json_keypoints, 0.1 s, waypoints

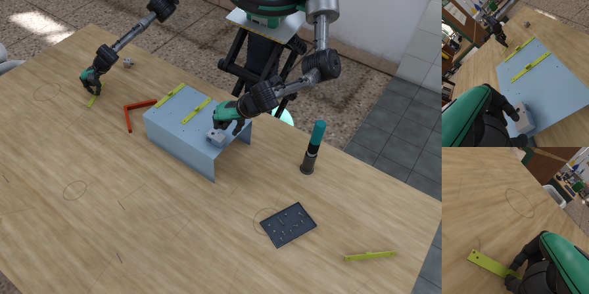R 591 -415 15, 0 0 -100, 33 -94 0, 0, tips 16 36 124, 16 58 125, 6 44 67, -10 41 60, -21 40 54. L 572 240 210, 4 -1 -100, -3 100 -1, 11, tips 15 -28 124, 15 -65 125, 6 -43 74, -10 -40 66, -21 -39 59. Base. Camera 1151 644 1013, -50 -37 -78, -60 80 -1
{"right": {"points": [590.6, -415.4, 134.7, 587.3, -405.6, 14.7, 593.9, -424.5, 14.7], "thumb": [15.7, 36.5, 123.7], "index": [16.3, 58.1, 124.6], "middle": [6.2, 44.3, 66.9], "ring": [-9.9, 40.9, 60.1], "little": [-21.4, 40.0, 54.4]}, "left": {"points": [567.3, 240.9, 330.0, 571.8, 255.4, 209.9, 572.9, 224.3, 210.2], "thumb": [15.0, -28.1, 124.0], "index": [14.9, -65.2, 125.1], "middle": [6.4, -43.1, 74.1], "ring": [-9.9, -39.8, 66.1], "little": [-21.4, -38.7, 59.4]}, "base": [0.0, 0.0, 0.000]}

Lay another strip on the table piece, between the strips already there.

{"right": {"points": [590.6, -415.5, 134.6, 587.3, -405.7, 14.6, 593.9, -424.5, 14.5], "thumb": [15.7, 38.1, 123.5], "index": [16.3, 57.1, 124.4], "middle": [6.2, 44.4, 67.0], "ring": [-10.0, 41.1, 59.9], "little": [-20.5, 40.2, 54.6]}, "left": {"points": [566.4, 240.2, 329.2, 570.9, 254.9, 209.2, 572.0, 223.7, 209.5], "thumb": [15.2, -28.0, 124.0], "index": [14.7, -65.4, 125.1], "middle": [6.3, -43.1, 74.1], "ring": [-9.9, -39.9, 66.2], "little": [-21.4, -39.0, 58.7]}, "base": [-0.1, 0.8, 0.000]}
